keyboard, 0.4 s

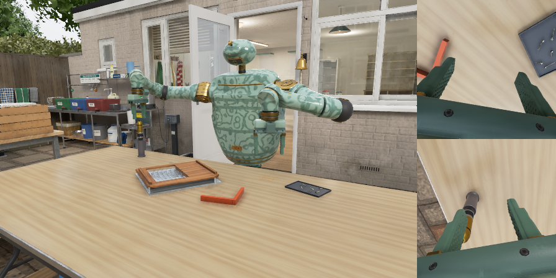R -387 172 1592, 0 100 -1, -53 -1 -85, 58. L 227 260 1080, 0 100 0, 100 0 -8, 86. Base. Camera 1182, 0 19 98, 100 2 0

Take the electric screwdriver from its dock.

R> a18 r16 w67 q6 z6
